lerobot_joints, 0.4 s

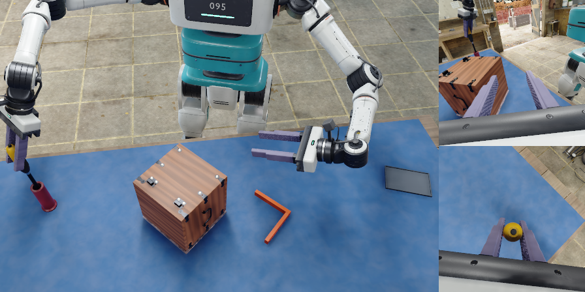R joints 103 52 -107 70 -102 69 -126, 646 -471 248, 39 -25 -89, -54 -84 0, 30. L joints 43 49 -39 74 -47 90 -87, 463 178 249, -17 -95 -26, -98 18 0, 60. Torso joints 392. Base. Camera 1166 181 1091, -62 -11 -78, -17 98 1
{"right_j1.pos": 102.6, "right_j2.pos": 51.7, "right_j3.pos": -107.3, "right_j4.pos": 69.5, "right_j5.pos": -101.9, "right_j6.pos": 68.6, "right_j7.pos": -126.5, "right_grip.pos": 23, "left_j1.pos": 43.5, "left_j2.pos": 48.5, "left_j3.pos": -39.1, "left_j4.pos": 74.2, "left_j5.pos": -46.6, "left_j6.pos": 89.5, "left_j7.pos": -86.9, "left_grip.pos": 47, "t1.pos": 392.1, "forward.pos": 0.0, "left.pos": 0.0, "turn_left.pos": 0.0}

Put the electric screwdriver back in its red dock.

{"right_j1.pos": 97.1, "right_j2.pos": 51.3, "right_j3.pos": -108.8, "right_j4.pos": 69.0, "right_j5.pos": -103.9, "right_j6.pos": 62.3, "right_j7.pos": -123.8, "right_grip.pos": 0, "left_j1.pos": 43.2, "left_j2.pos": 48.3, "left_j3.pos": -39.2, "left_j4.pos": 73.8, "left_j5.pos": -46.8, "left_j6.pos": 89.6, "left_j7.pos": -87.4, "left_grip.pos": 47, "t1.pos": 396.0, "forward.pos": 0.1, "left.pos": 0.0, "turn_left.pos": 0.0}
